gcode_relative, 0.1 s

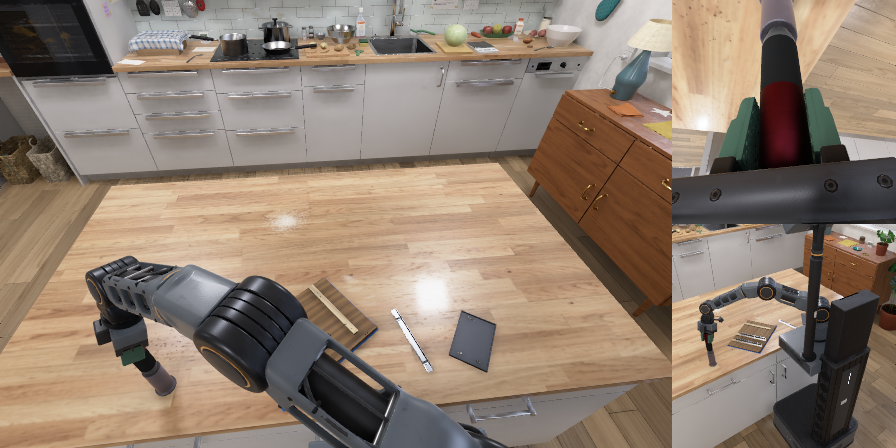R 364 553 195, -14 23 -96, -85 -53 0, 34. Base. Camera 23 162 829, 73 -5 -68, -7 -100 0

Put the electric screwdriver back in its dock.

G91 G1 X0.0 Y0.0 Z0.0 A0.0 B0.0 C0.0 S1.3
